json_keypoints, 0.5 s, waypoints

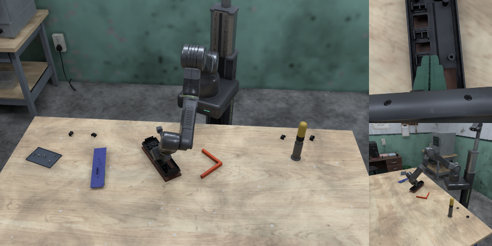R 587 10 48, -29 -42 -86, -83 56 1, 0. Base. Camera 1696 740 1344, -68 -37 -64, -46 89 -2
{"arm": {"points": [621.6, 60.0, 151.4, 595.3, 3.9, 48.1, 578.3, 15.3, 48.3]}, "base": [0.0, 0.0, 0.000]}

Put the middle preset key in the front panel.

{"arm": {"points": [621.8, 59.8, 151.3, 599.5, 1.5, 47.8, 575.0, 17.8, 48.0]}}
